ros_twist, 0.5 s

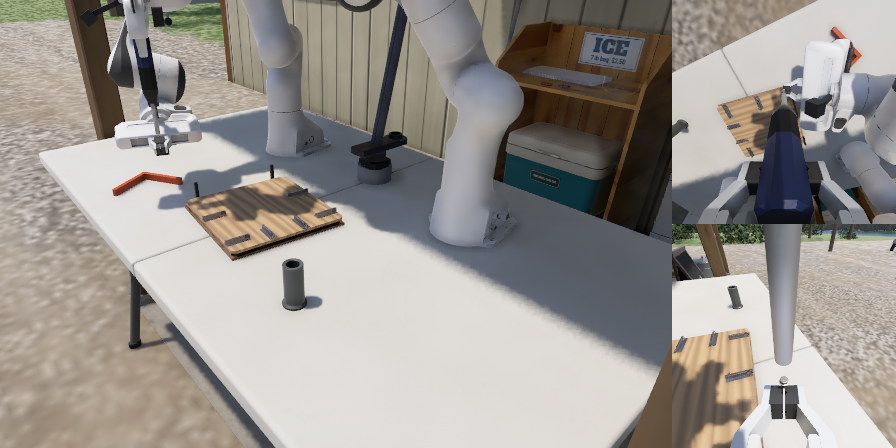R 546 -174 170, 36 90 -25, 93 -37 0, 2. L 550 -162 400, 0 -1 -100, -37 -93 1, 33. Camera 945 967 587, -56 -67 -48, -77 64 0

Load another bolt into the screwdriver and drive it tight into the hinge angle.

right_twist: {linear: {x: 0.000, y: 0.001, z: 0.000}, angular: {x: 0.00, y: 0.00, z: 0.00}}
right_gripper: {position: 0.000}
left_twist: {linear: {x: 0.000, y: 0.000, z: -0.015}, angular: {x: 0.00, y: 0.00, z: 0.24}}
left_gripper: {position: 0.000}
